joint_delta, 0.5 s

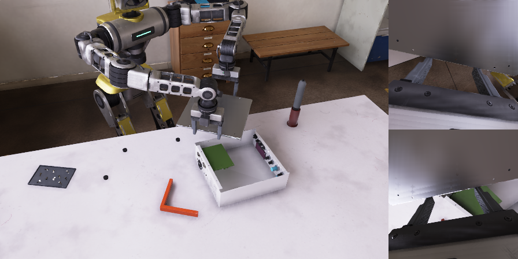R joints 94 11 -103 54 -76 82 -77, 563 -73 893, -4 6 -100, 88 48 -1, 84. L joints 98 47 -103 109 -87 78 0, 426 175 893, 2 -6 -100, -87 -49 1, 84. Torso joints 365. Base. Camera 1201 -761 1710, -55 53 -65, 70 72 0

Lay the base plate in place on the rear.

R498495509509513495502501 L500504507506497481508500 B515500484
